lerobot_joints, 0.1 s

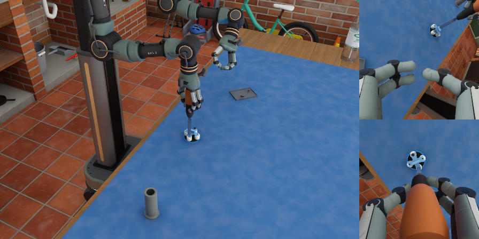R joints 2 6 102 6 -101 31, 434 -271 170, 4 0 -100, 87 -50 3, 21, tips 0 -19 145, 12 20 146, -12 18 146. L joints 13 -4 77 40 -92 48, 475 43 170, -5 -69 -72, -68 -51 53, 11, tips 0 14 129, 12 -13 131, -12 -13 131. Torso joints 889. Base. Camera 752 -1279 924, -26 75 -61, 94 34 1
{"right_j1.pos": 1.7, "right_j2.pos": 6.5, "right_j3.pos": 101.9, "right_j4.pos": 6.4, "right_j5.pos": -101.4, "right_j6.pos": 31.2, "right_grip.pos": 17, "right_thumb_x.pos": 0.0, "right_thumb_y.pos": -19.3, "right_thumb_z.pos": 145.1, "right_index_x.pos": 11.5, "right_index_y.pos": 19.8, "right_index_z.pos": 146.1, "right_middle_x.pos": -11.5, "right_middle_y.pos": 18.1, "right_middle_z.pos": 146.0, "left_j1.pos": 12.7, "left_j2.pos": -4.4, "left_j3.pos": 76.9, "left_j4.pos": 39.5, "left_j5.pos": -91.8, "left_j6.pos": 47.7, "left_grip.pos": 8, "left_thumb_x.pos": 0.0, "left_thumb_y.pos": 14.2, "left_thumb_z.pos": 129.3, "left_index_x.pos": 11.5, "left_index_y.pos": -13.4, "left_index_z.pos": 130.5, "left_middle_x.pos": -11.5, "left_middle_y.pos": -13.4, "left_middle_z.pos": 130.7, "t1.pos": 888.5, "forward.pos": 0.0, "left.pos": 0.0, "turn_left.pos": 0.0}

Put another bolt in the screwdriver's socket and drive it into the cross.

{"right_j1.pos": 1.8, "right_j2.pos": 6.3, "right_j3.pos": 101.6, "right_j4.pos": 6.3, "right_j5.pos": -101.1, "right_j6.pos": 31.1, "right_grip.pos": 5, "right_thumb_x.pos": 0.0, "right_thumb_y.pos": 3.7, "right_thumb_z.pos": 134.2, "right_index_x.pos": 11.5, "right_index_y.pos": -0.2, "right_index_z.pos": 138.1, "right_middle_x.pos": -11.5, "right_middle_y.pos": 0.3, "right_middle_z.pos": 138.2, "left_j1.pos": 12.6, "left_j2.pos": -4.3, "left_j3.pos": 76.9, "left_j4.pos": 39.5, "left_j5.pos": -91.8, "left_j6.pos": 47.6, "left_grip.pos": 8, "left_thumb_x.pos": 0.0, "left_thumb_y.pos": 14.2, "left_thumb_z.pos": 129.3, "left_index_x.pos": 11.5, "left_index_y.pos": -13.1, "left_index_z.pos": 130.4, "left_middle_x.pos": -11.5, "left_middle_y.pos": -13.7, "left_middle_z.pos": 130.9, "t1.pos": 888.6, "forward.pos": 0.0, "left.pos": 0.1, "turn_left.pos": 0.0}
